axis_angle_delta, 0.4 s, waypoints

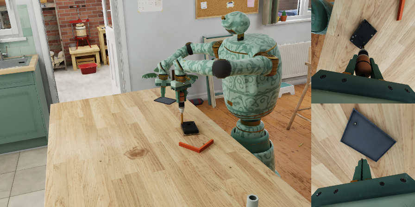R 462 -397 820, 12 12 -99, -97 21 -9, 2. L 493 31 939, 0 -2 -100, 97 25 0, 34. Base. Camera 1097 1550 1566, -26 -89 -37, -95 31 -6

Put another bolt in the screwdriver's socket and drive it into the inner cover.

right position: 1.1 7.6 0.6; rotation: -0.04 -0.47 0.88 32.1; gripper: 0.0
left position: 0.0 0.0 -0.5; rotation: -0.78 -0.62 0.07 0.2; gripper: 0.0
base: 0.0 0.0 0.0
